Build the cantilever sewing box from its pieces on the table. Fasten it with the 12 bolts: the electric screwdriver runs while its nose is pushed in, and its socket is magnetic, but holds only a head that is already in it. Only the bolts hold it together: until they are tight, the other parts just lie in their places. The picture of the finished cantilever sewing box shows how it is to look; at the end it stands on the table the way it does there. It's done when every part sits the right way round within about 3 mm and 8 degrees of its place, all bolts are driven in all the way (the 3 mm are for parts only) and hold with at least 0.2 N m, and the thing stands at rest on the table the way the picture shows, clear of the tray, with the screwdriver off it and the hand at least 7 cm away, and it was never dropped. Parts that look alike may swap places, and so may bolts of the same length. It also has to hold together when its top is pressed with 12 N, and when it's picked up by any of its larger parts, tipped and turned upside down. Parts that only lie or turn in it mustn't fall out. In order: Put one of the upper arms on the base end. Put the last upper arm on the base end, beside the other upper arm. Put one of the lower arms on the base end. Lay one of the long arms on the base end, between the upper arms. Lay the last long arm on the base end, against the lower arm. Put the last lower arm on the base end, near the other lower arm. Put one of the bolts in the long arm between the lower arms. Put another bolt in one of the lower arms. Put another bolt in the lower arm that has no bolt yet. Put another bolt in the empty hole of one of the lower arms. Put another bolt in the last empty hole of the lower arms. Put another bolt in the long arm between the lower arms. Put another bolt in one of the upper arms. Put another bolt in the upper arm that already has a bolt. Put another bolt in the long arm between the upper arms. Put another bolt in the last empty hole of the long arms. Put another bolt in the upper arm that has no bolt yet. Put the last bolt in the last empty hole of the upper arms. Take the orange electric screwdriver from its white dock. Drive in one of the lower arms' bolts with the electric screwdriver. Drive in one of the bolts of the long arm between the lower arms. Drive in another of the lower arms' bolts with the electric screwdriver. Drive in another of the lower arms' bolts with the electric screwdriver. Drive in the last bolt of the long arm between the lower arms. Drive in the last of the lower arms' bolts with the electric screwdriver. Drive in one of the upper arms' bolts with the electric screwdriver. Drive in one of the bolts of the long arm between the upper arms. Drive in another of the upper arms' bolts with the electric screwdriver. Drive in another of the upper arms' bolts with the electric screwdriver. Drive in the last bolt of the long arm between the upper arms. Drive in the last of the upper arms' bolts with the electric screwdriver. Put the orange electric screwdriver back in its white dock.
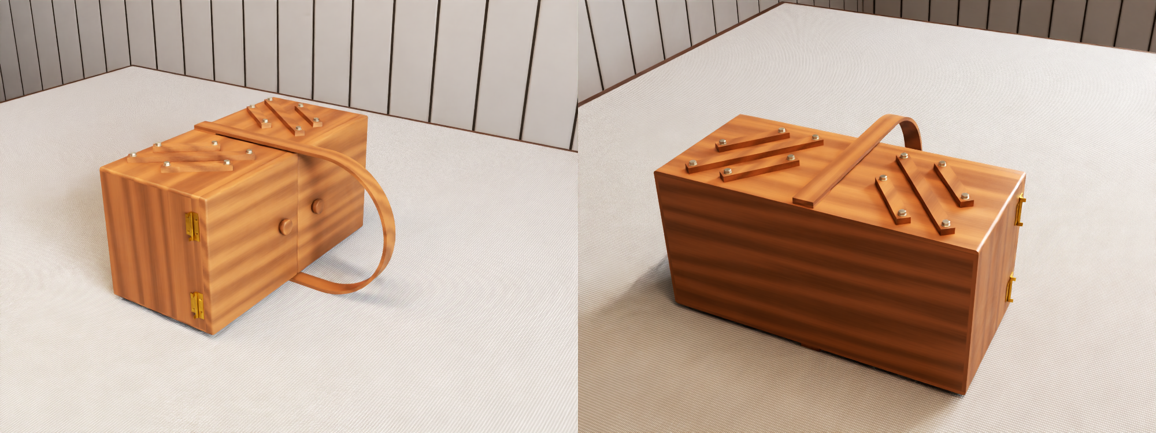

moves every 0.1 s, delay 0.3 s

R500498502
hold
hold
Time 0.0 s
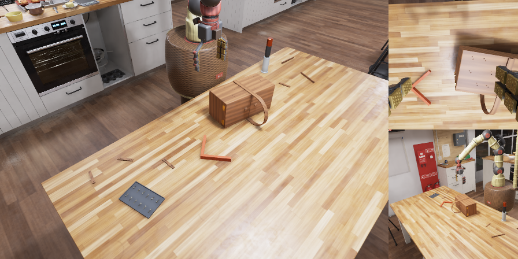C542 R514628499500600500573500568132e507497584

hold
R500499501
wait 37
R500496502
R500493501
R499489499
R497488496
R493493489
R487503481500499500460
R482516473500499500460
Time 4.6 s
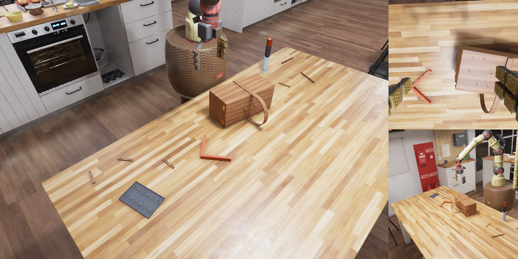C542 R514626499500600500573500568132e507496585

R478527466500499500460
R475534463
R473536461499499501460
R473537461498499501460
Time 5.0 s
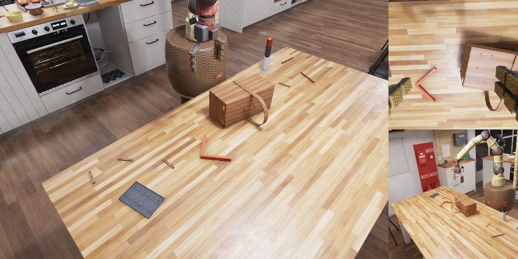C542 R509627492501600500573499569132e506499578

R473537461498499500460
R475537461498499500460
R477535460498499501460
R478533460498499501461
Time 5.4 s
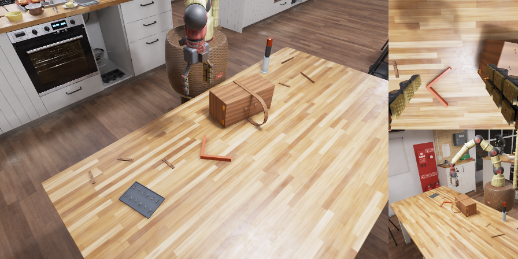C542 R499642475501600501572499569105e502509558

R477532462
R475533462498499500500
R474534460
R473534458
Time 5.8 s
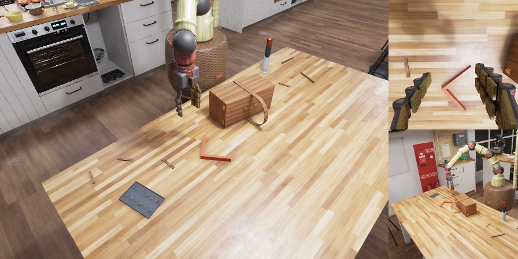C542 R489657459501600501571499570072e497524541

R474534458499499501500
R476534463
R480532468498499501500
R485528476
